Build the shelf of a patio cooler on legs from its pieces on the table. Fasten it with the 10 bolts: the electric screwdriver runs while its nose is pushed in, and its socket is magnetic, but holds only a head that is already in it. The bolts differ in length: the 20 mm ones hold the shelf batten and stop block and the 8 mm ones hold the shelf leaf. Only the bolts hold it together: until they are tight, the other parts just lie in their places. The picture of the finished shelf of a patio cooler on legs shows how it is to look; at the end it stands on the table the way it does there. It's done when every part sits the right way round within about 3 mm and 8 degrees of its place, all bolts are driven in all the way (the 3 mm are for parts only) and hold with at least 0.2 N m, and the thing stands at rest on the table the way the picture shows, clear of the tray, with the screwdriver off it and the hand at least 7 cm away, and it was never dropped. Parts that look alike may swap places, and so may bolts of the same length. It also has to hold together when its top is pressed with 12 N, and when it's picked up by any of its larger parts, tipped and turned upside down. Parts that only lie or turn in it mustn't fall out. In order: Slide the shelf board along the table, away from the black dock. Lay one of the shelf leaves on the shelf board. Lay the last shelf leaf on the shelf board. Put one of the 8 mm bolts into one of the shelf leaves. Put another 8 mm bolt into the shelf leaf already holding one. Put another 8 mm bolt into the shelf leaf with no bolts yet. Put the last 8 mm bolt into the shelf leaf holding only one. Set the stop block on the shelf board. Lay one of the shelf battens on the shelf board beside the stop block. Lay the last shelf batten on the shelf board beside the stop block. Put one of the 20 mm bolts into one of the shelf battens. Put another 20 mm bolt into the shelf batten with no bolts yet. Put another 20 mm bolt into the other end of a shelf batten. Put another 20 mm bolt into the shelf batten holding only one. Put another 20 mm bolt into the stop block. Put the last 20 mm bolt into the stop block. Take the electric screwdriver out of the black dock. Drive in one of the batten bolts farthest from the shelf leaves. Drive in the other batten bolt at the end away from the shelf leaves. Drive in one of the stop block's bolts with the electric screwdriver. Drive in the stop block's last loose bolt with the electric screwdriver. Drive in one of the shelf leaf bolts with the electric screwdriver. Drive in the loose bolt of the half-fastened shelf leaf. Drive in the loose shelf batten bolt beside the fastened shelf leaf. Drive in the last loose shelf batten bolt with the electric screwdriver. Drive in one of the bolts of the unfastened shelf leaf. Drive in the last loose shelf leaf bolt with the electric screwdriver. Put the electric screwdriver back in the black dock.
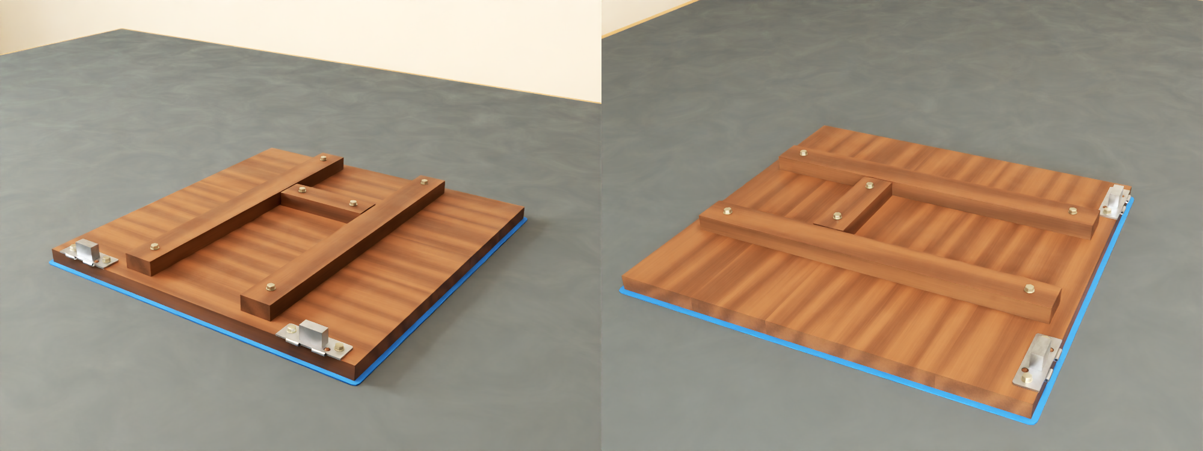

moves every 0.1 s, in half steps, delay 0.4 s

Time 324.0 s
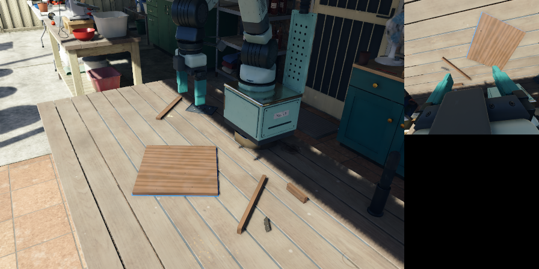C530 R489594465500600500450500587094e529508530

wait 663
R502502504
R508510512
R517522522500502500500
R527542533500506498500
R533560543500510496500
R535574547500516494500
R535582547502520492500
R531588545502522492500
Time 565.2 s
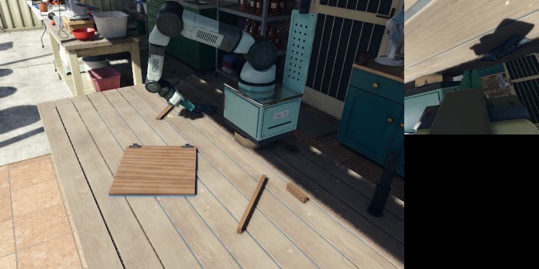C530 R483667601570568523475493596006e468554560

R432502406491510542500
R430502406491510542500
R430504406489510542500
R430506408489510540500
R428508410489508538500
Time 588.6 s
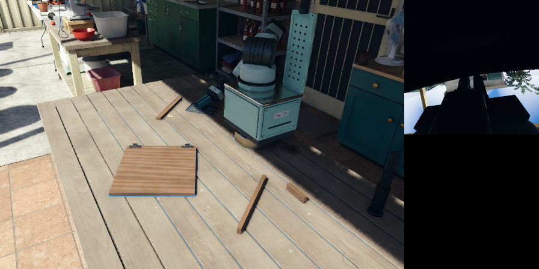C530 R492680640420541456548500412013e583588654

R500500500
hold
hold
hold
hold
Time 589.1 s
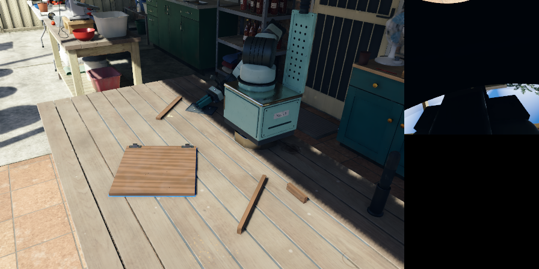C530 R492680640420541456548500412007e583588654

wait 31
R500492500
R500478500
R490462492500500498500
R473450475500500494500
R453452455502500490500
R438468437502502484500
R428480430501504478500
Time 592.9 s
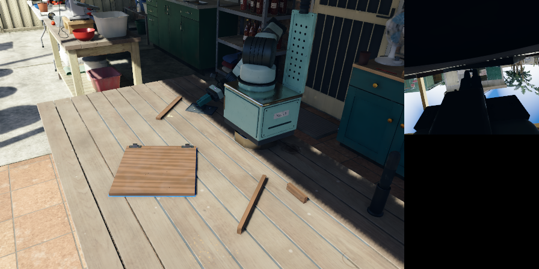C530 R492677640420541457548500412006e583586654

R426484430503506470500
R426486428505506466500
R432492430507506466500
R432492426507508466500
R432492420507510464500
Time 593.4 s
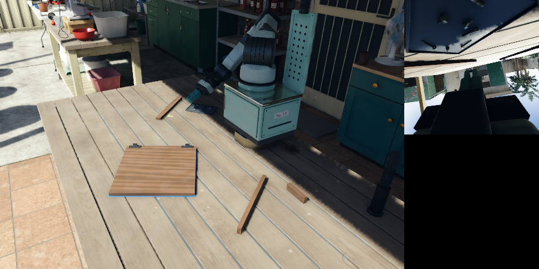C530 R476668626426553459545494411006e575576656

R436494418507510466500
R434498414509508466500e345462462
R436500412509510466500
R438500411509510466500
R444500417509510466500e356454409
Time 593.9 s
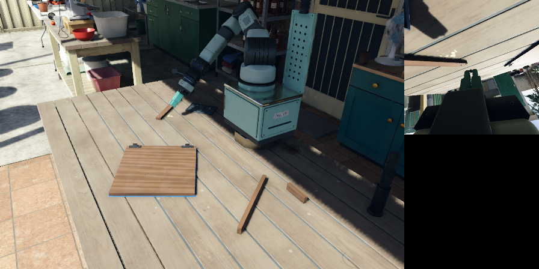C530 R456665604446578468534486407006e541567656

R444498415511512466500
R450500415513512468500e390494411
R450502413513512468500
R450506409511512468500
R452506407513512470500
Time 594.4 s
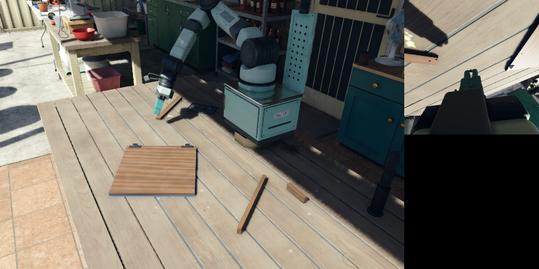C530 R440666581471593479520485403006e501556636

R456508403513510470500
R460508405513510472500
R464514411511510478500
R466522413510508484500e450556403
R472530429506504490500
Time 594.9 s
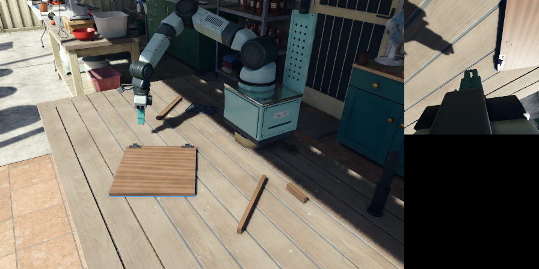C530 R428667560494599491508491401006e481561617

R481534454502502494500
R489534478
R496530492
R500520500
R500514500
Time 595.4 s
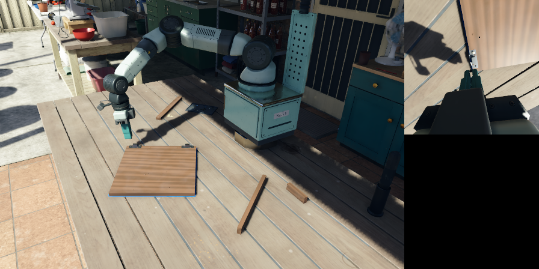C530 R419673538512599499500498400006e465577589

R500508500
R500506500
hold
hold
hold
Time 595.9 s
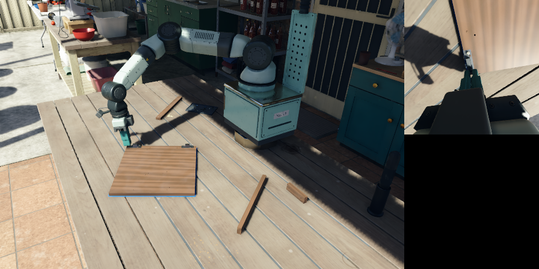C530 R419678537512599498500498400006e464580588

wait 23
R500502500
hold
R500502500
hold
R500502500
R500502498
hold
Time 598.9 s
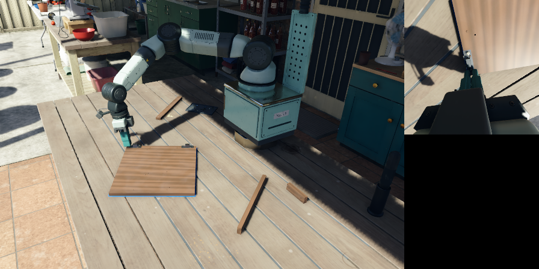C530 R419679537512599498500498400006e464581588

R502502500
hold
R500502500
R500504500
hold
R500504500
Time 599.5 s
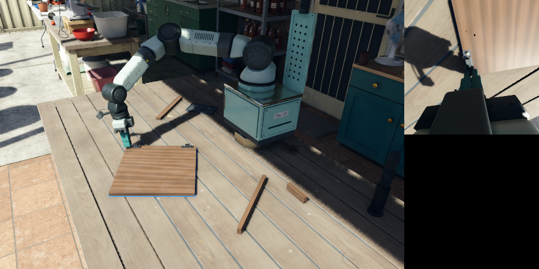C530 R419679537512599498500498400006e464581587

R500504500
hold
R500500500500500500514
R500500500500500500505
hold
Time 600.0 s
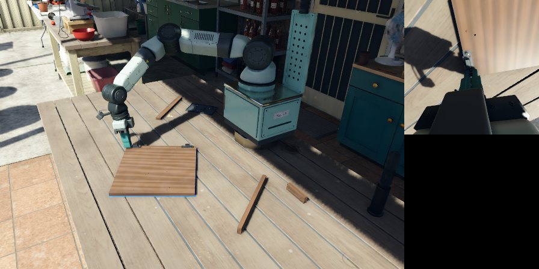C530 R419680537512599498500498400006e464581587

hold
hold
hold
hold
hold
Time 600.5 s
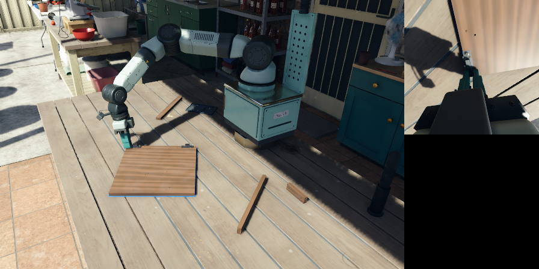C530 R419680537512599498500498400011e464582587

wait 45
R500488500
R500472502500500500513
R506464516
R517466536
R527476561500502502500
R534486579502504506500
R542492595502506508500
R546494599502506510500e546456579
